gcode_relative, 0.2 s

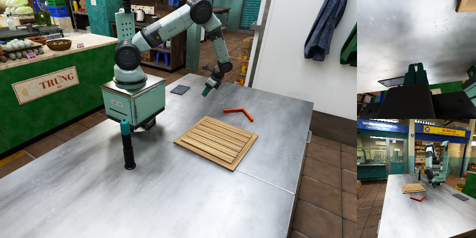R 224 353 101, -44 -3 -90, 6 -100 0, 6. Camera 711 -725 649, -45 72 -53, 84 54 2

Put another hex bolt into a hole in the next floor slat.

G91 G1 X34.1 Y-26.2 Z2.3 A0.0 B-4.6 C0.0 S0.1
